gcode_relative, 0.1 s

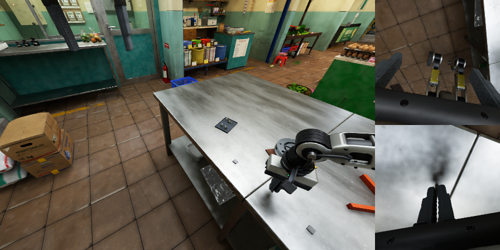R 337 -291 34, -1 0 -100, 47 88 0, 5. L 459 188 429, 0 0 -100, -1 -100 0, 110. Base. Head 0 40. Camera 125 0 482, 77 0 -64, 0 -100 0

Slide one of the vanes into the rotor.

T1 G91 G1 X1.2 Y-1.5 Z8.6 A0.2 B-0.2 C-5.8 S0.0
